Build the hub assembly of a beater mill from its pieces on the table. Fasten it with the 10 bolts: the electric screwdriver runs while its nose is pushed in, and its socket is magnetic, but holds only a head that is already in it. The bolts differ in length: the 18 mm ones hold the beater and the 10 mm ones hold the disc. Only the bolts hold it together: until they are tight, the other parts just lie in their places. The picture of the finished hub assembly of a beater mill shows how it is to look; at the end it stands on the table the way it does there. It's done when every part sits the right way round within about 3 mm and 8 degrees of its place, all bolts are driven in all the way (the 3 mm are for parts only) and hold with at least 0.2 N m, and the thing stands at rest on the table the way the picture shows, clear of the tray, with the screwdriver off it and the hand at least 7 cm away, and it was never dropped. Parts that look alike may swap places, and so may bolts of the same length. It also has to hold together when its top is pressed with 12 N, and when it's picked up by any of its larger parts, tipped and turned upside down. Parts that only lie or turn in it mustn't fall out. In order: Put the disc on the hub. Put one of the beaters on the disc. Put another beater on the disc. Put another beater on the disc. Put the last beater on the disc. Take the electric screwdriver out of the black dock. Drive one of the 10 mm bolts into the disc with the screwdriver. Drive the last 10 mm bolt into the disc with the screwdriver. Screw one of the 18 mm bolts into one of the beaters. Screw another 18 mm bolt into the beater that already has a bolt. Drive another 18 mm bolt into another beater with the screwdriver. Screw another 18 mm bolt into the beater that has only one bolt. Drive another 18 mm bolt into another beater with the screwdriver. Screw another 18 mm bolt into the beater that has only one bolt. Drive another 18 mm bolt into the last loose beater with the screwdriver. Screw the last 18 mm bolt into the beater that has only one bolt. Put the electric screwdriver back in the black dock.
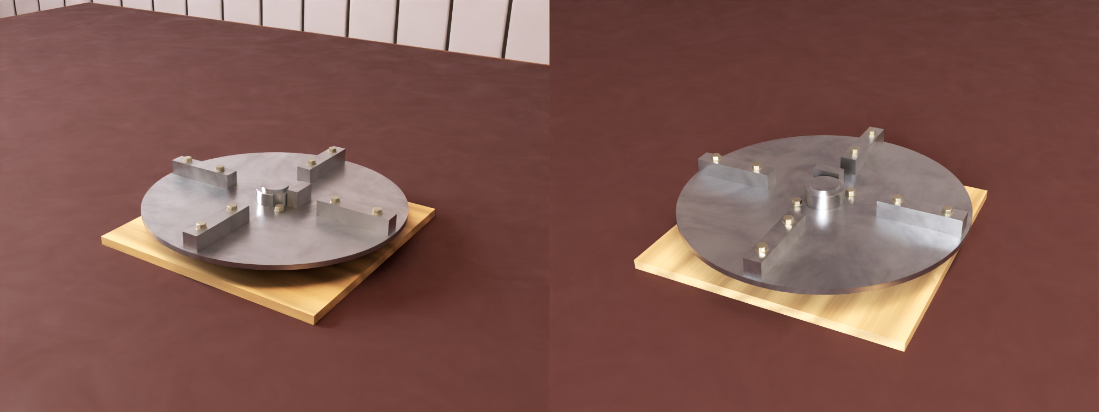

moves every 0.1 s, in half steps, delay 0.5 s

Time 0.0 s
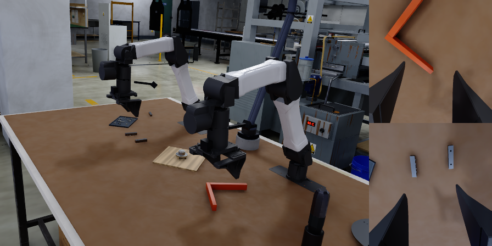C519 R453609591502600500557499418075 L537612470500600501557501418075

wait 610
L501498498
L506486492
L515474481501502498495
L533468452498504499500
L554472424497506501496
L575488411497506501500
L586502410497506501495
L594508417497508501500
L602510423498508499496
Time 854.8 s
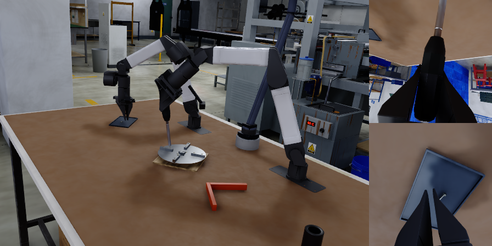C519 R439631637502600500404502471009 L484586554429567521472500404028

R494494506498522504500
hold
hold
hold
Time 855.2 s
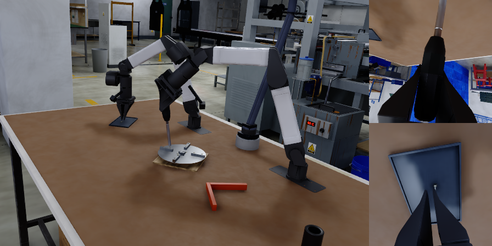C519 R435631640502600500402502521009 L484586554429567521472500404028

hold
hold
hold
hold
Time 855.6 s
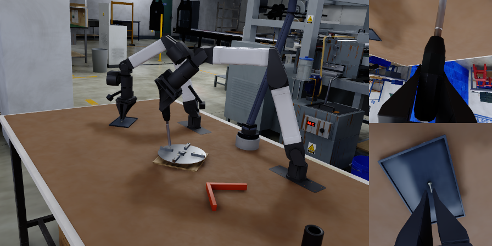C519 R434631641502600500404502530009 L484586554429567521472500404028

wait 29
R500500500 L489458499
R501514498501502498500 L499462502505502521500
R503524499502502496500 L509464505505502525500
R503528499 L518460500506500531500
R504530497 L522460498508500532500
R504528497 L522464498510500528500
R504524497 L518468500509500525500
R504520497 L512468502
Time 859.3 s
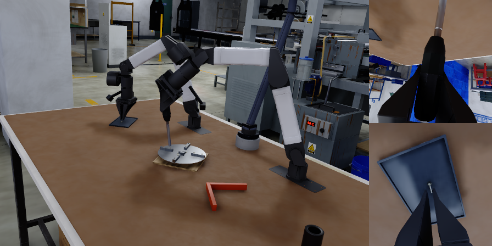C519 R434632641501600500405501530009 L485586554427565522471500404028

L508472502505500516500
L504480502503500511500
L505494498502500505500
L514518496500500496500
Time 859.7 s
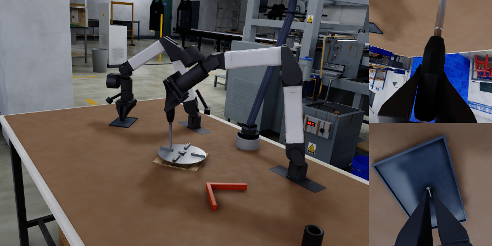C519 R434635641502600500405502530009 L489586553421556523472500404028

L525546491497500485500
L536576488494500474500
L546600486490500463500
L552612483489500458500
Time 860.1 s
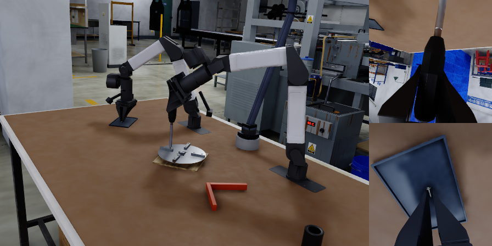C519 R434635641502600500405502530009 L490586553419554524472500404028

L558618481486500454500
L560622482
L560624480486500454500
L560622480
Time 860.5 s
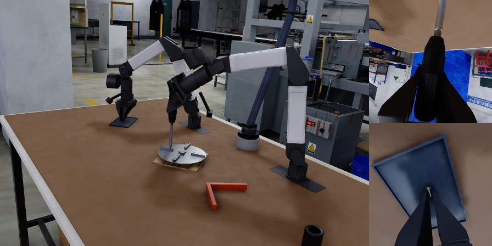C519 R434635641502600500405502530009 L491587553419554524472500404028

hold
L560620480
L560622480
L562622481487500452500
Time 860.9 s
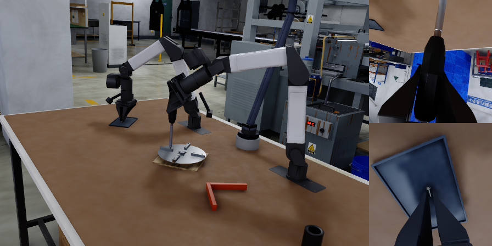C519 R434635641502600500405502530009 L491588553420554524472500404028

L551600484488500459500
L522538496494500481500
L496492503498500499500
L494488503500500500500
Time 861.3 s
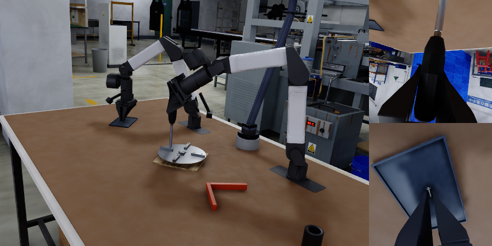C519 R434635641502600500405502530009 L491588553420554524472500404028

hold
hold
L495492504
hold
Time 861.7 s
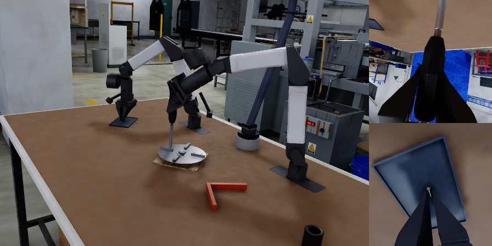C519 R434635641502600500405502530009 L491587553419554524472500404028

hold
hold
hold
hold
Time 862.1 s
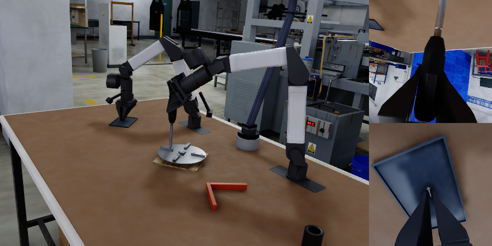C519 R434635641502600500405502530009 L490587553419554524472500404028

hold
hold
hold
hold
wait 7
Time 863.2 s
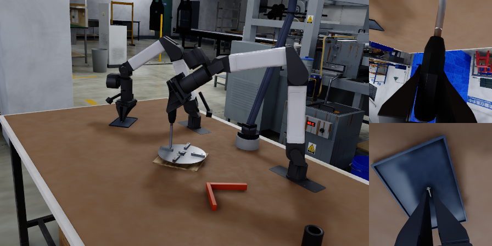C519 R434635641502600500405502530009 L490587553419554524472500404028

hold
hold
hold
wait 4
R504518497502500496491 L508516498499500493500
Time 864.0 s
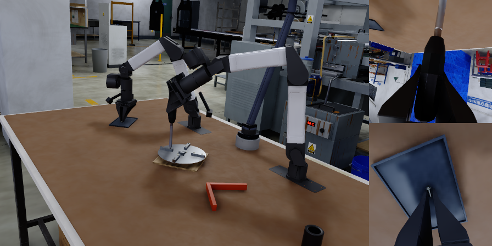C519 R434635641502600500405502530009 L490587553419554524472500404028

L525562486493500478500
L544596481489500465500
L558622476487500457500
L563634475485500451500
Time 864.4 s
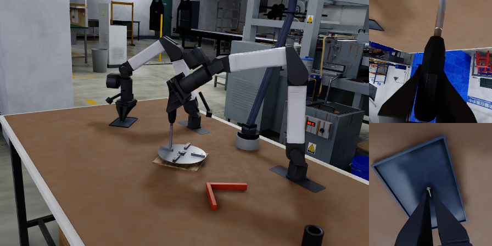C519 R434635641502600500405502530009 L490587553419554524472500404028

L563638475
L563638475483500450500
hold
L563636475
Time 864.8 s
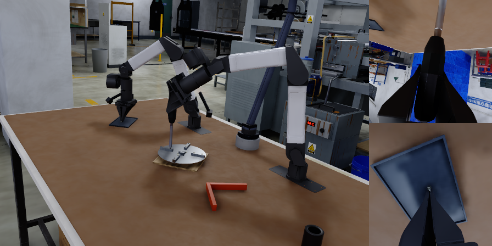C519 R434635641502600500405502530002 L491588553420555524472500404028

hold
L563636475
hold
hold
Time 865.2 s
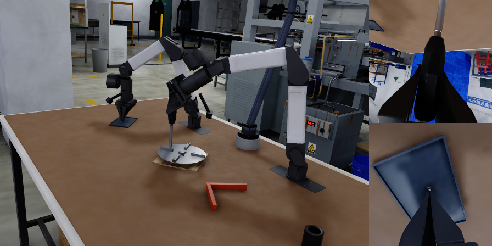C519 R434635641502600500405502530002 L491588553420555524472500404028

hold
hold
hold
hold
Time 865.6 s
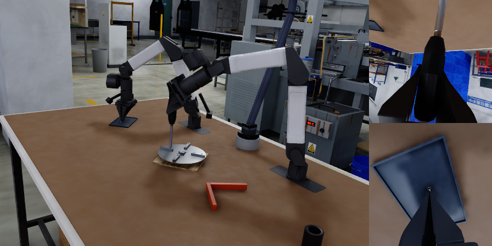C519 R434635641502600500405502530002 L491589553420555524472500404028

R502506496501500498500
R493480496499500502500
R491452486496496503500
R496424466489488503500
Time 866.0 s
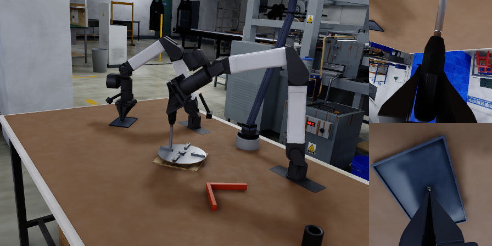C519 R434635641502600500405502530002 L491589553420555524472500404028

R503422436481476501500
R516444406472464497500
R528468384463454494500
R536480374458450494500
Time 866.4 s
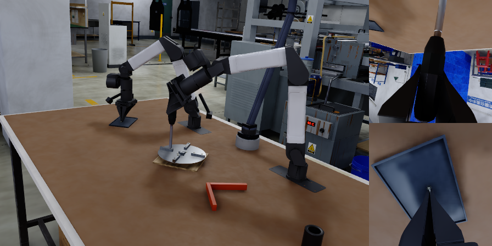C519 R434633640503600500405503530002 L491589553420555524472500404028

R541486372455450492500
R546492375456450490500
R553490376454450489500
R558484374451450490500
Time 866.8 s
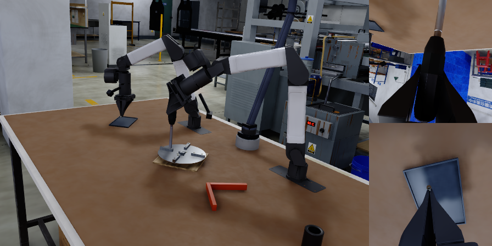C519 R436624627507599486401508512002 L491589553420555524472500404028

R562474375448452491500
R565470378447454490500
R569468387446456491500
R577468394444456490500
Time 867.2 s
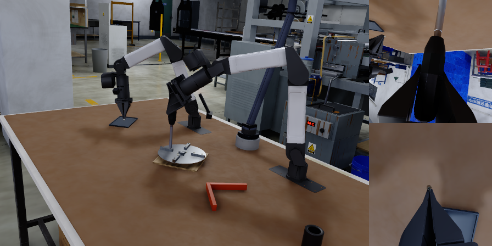C519 R444622606518592464403512480002 L491589553420555524472500404028

R581464398442458490500
R585460400440460486500
R584454411441466487500
R580446427451474490500
